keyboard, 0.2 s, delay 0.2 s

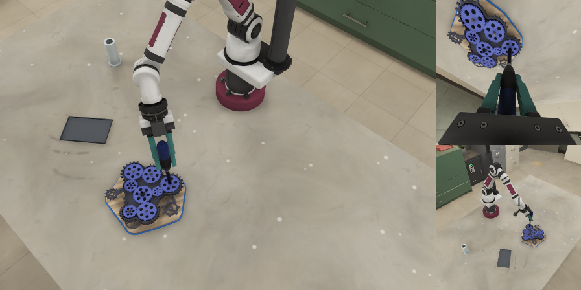R -135 872 543, 13 88 -46, 97 0 26, 30. Camera 1024, 0 82 57, 100 0 0

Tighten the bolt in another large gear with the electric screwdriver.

> x10
